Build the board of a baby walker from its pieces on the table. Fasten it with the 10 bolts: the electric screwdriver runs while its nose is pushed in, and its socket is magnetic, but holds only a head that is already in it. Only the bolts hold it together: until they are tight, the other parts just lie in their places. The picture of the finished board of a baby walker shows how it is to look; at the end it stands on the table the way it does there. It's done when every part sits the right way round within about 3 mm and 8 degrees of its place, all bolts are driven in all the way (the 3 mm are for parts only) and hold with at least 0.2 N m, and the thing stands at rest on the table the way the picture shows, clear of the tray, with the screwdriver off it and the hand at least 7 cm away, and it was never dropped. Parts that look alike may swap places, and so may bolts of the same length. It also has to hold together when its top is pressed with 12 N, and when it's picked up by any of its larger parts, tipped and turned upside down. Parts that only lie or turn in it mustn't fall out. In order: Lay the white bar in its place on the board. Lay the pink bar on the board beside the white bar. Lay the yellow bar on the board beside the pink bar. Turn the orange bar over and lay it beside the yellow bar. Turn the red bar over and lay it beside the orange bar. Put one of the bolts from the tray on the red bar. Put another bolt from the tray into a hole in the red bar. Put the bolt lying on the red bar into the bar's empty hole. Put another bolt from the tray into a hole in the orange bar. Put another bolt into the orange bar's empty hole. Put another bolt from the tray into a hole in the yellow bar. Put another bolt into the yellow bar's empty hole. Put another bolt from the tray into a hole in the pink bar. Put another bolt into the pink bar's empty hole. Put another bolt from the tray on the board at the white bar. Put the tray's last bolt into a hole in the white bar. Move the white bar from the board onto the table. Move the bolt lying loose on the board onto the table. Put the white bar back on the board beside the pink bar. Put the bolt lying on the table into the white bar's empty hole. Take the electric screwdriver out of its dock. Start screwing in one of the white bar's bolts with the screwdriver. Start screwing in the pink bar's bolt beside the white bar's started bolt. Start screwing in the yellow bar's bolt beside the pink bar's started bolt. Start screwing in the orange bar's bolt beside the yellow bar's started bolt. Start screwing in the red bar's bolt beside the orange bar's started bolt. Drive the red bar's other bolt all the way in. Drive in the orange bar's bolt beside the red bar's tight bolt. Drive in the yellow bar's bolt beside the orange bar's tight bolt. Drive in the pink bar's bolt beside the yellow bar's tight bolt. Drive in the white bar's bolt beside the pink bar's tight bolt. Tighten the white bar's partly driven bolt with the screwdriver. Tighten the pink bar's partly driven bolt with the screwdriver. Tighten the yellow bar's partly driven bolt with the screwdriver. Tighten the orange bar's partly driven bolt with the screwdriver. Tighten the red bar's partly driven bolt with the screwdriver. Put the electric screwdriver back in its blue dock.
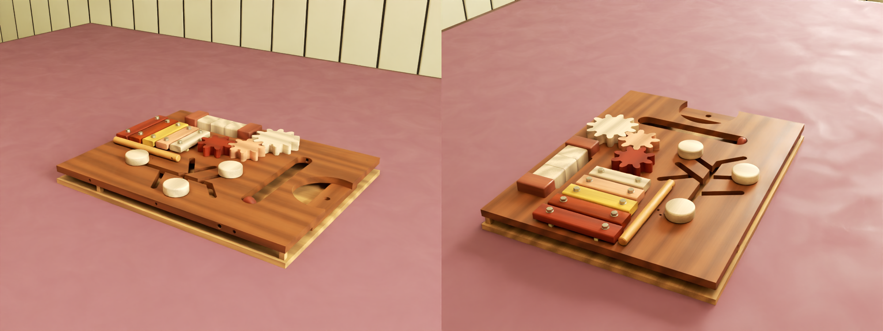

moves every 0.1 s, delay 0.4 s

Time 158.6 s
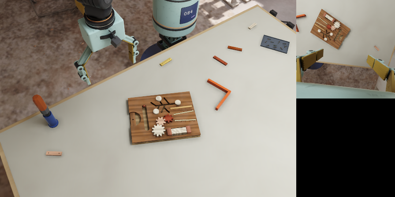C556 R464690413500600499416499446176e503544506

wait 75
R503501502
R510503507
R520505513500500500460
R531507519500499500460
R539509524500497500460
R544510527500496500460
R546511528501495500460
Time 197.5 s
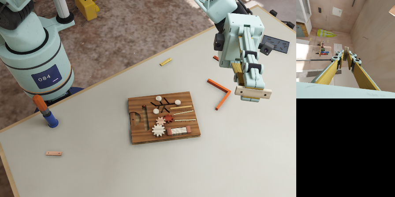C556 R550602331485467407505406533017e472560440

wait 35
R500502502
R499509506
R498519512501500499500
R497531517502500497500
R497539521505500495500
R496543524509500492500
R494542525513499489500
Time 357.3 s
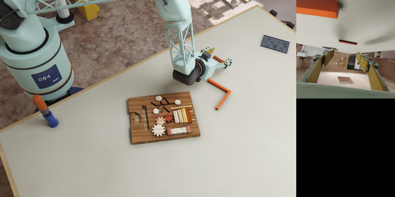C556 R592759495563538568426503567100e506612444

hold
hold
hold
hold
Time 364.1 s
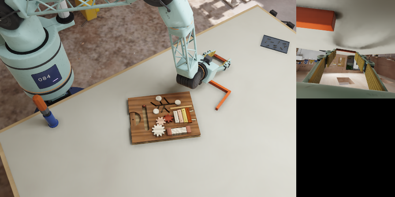C556 R594765496557540572422499562084e509619445

R502499501486486504500
R502498502485487504500
R502499502484488504500
R502499503484488504500
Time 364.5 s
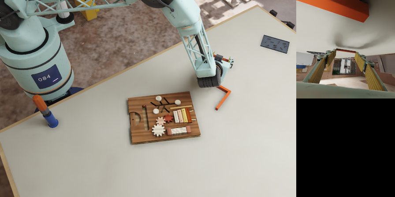C556 R595764496534551579409497541084e508619443

R501499504483489504500
R501499504482490503500
R501499504481490502500
R501499504480491502500
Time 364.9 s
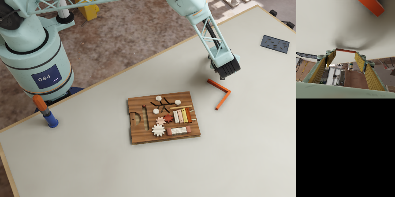C556 R596763497516567572403498524084e508615449

R500500505480491502500
R500499505480492501500
R500500505480492500500
R499500506480492499500
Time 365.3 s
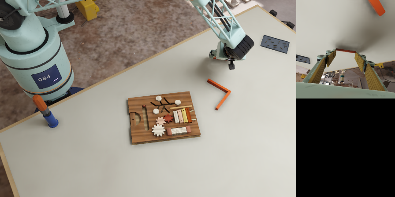C556 R596763498504582556400498509084e508611459

R498501506480492499500
R498500505480493498500
R498500505479493498500
R498501506479492497500
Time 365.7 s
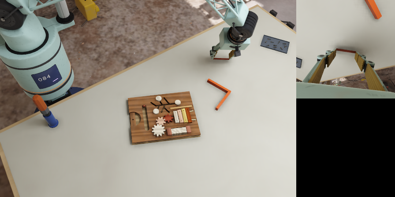C556 R597762500498594534400498498084e508607472

R497502506480492496500
R497503505481492496500
R497502504482492496500
R497503504484492496500
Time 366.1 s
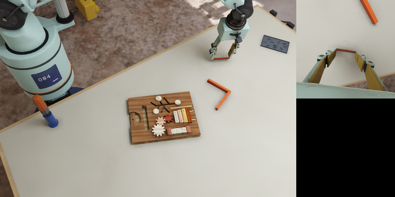C556 R596762502498600509401499488084e506604486

R497503504487493496500
R497505503490495497500
R498509502
R498510501
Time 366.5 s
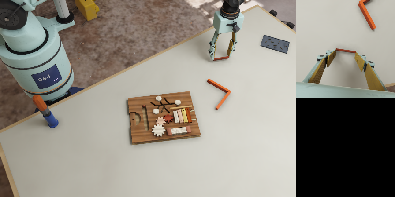C556 R596763503504599485403500477084e504602500

hold
hold
R499500500
hold
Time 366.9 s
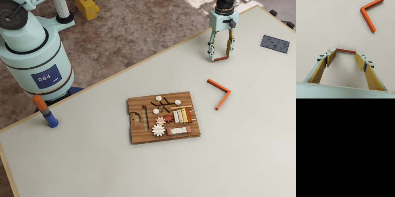C556 R595765504509596474404501472084e503602508

hold
hold
hold
hold
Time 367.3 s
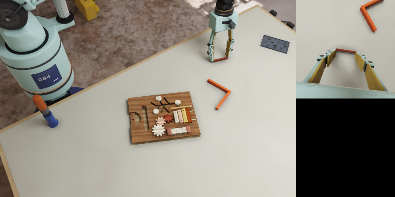C556 R595766504509596475404501472084e504603509

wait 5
R500501500
R500502500
R500503500
R500501500500500500515
hold
hold
hold
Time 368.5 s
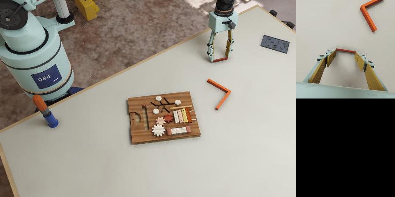C556 R595767504508596475404501472084e504604508

hold
hold
hold
hold
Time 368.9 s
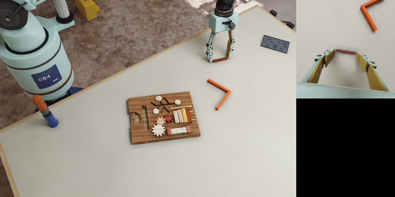C556 R595767504508596475404501472095e504604509

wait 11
R501494498
R503487496499500500500
R505485488494500499500
R508489480488500497500
R510494476483501495500
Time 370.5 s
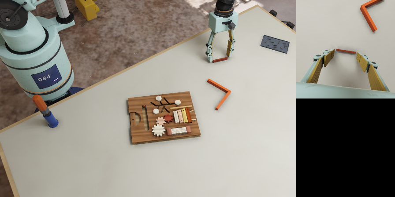C556 R595767504508596475404501472099e504604509

R510496475481501494500
R510498476479501494500
R510498476478501494500
R510497477479501494500
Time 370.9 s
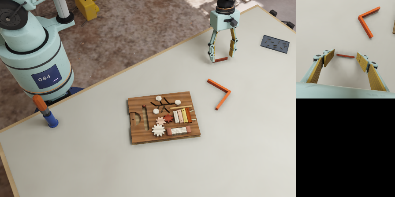C556 R597762498510593465404500471099e503602509

R509497477480501494500
R508497478482500494500
R507500481484500495500
R506502485488500496500
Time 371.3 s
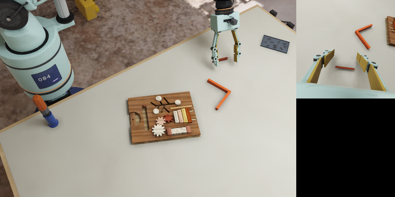C556 R601761488515581443404499473099e505609515

R505506488
R502504493
R500503497498499499500
hold
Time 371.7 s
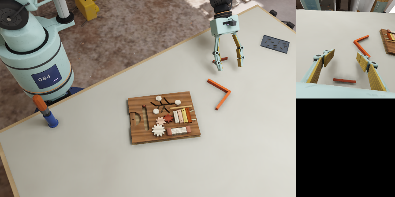C556 R604760480519566428403500474099e507619519

hold
hold
hold
hold
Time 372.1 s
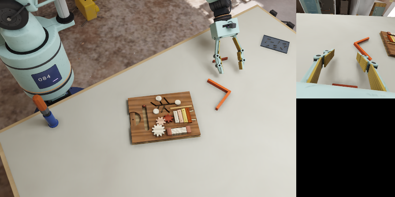C556 R605762477521563425404500474099e509623519

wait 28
R500497501
R499491503501500500500
R498486506503500501505
R496488509509501503500
R495493512515501505500
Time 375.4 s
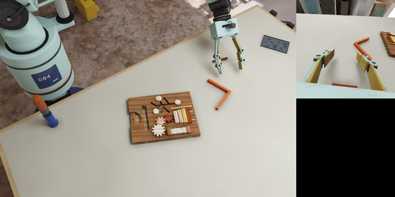C556 R605762477521562425404500474099e509623519

R494495511519500506500
R495496511520500506497
R496497509521500506500
R496498510521501506500
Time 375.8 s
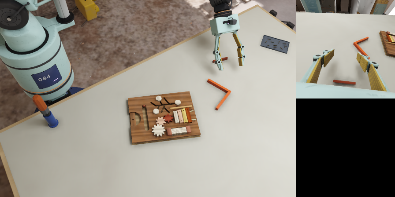C556 R604757480519568429404500474105e507617519

R496498508522501506500
R496498509522500506500
R496499509522500506500
R496499510522500506500
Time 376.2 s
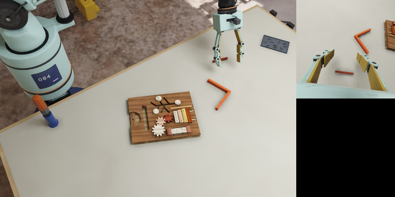C556 R602756485514585449404500473101e504606511

R496500509522500506500
R496501508522500506500
R496503508522500506500
R496504508522500506500
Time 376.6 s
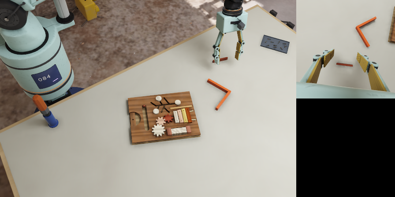C556 R600755489508596473404500474101e503599500

R496506508521500506500
R497508508519500505500
R498511507516500504500
R498513505512500503500
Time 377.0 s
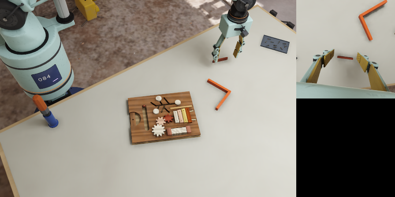C556 R599755492501600499404500473101e504599489

R499514502
R499511500
R499507500502500500500
hold
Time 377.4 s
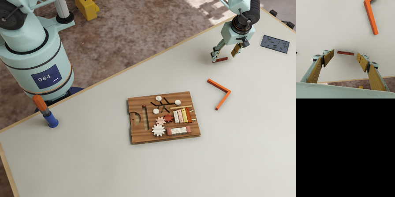C556 R598759495494598521404500473101e507604479

hold
hold
hold
hold
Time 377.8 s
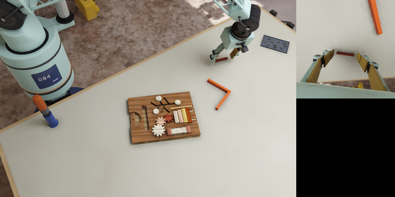C556 R597763496493597525404500473101e509609476

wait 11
R500501500
R500502500
R500504500
R500506500
R500507501
R500507501
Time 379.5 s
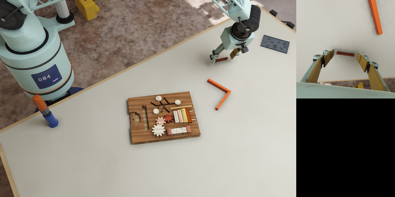C556 R597763496493597525404501473101e509609476

R500506500
R500506499
R500505499
R500503500
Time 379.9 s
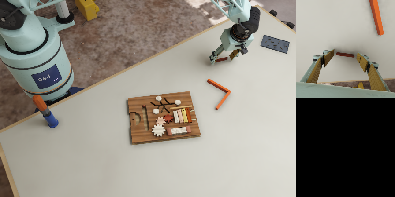C556 R597765496493596525404500473101e510611476

hold
R500500500500500500460
R500500500500500500460
R500500500500500500460
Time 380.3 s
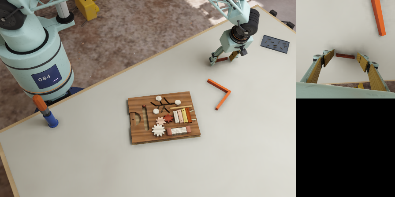C556 R598767496493596525404500473101e510612476

R499500500500500500460
R499501500500500500490
R500501500500500500490
R500501500500500500490
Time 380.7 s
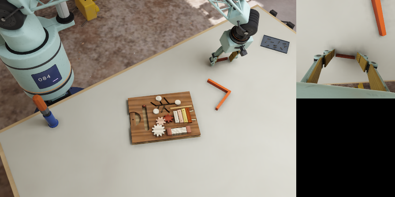C556 R598768496493596525404500473090e510612476

hold
hold
hold
hold
hold
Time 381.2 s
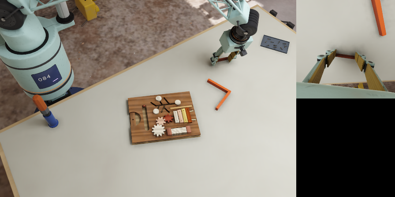C556 R597768496494596526404501473084e510612476

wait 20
R500498500
R500491500499501501500
R500485501497502502500
R498485502491504504500
R497490502486506505500
R496494502483507506500
R495495501482507506500
R494498501481508506500
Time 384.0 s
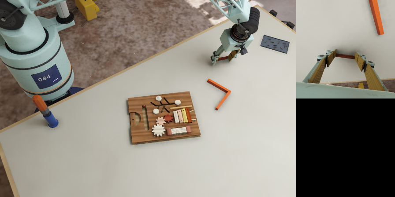C556 R597765495493597525403500474084e509610476

R494499501481508506500
R494499502480508505500
R494500502480507505500
R494501502480507504500
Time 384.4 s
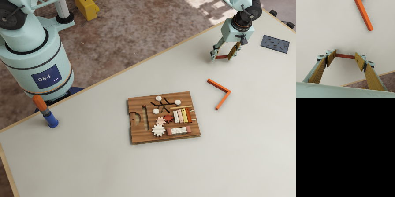C556 R595761496487599507402488485084e509610486

R495501502480507503500
R494501502480507502500
R494501501479507502500
R494503501479506502500
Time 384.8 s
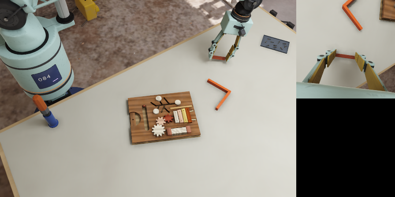C556 R593761497479597485402479501084e510616498

R494503501479506501500
R494502502479506500500
R493502501479505500500
R493503501479505500500
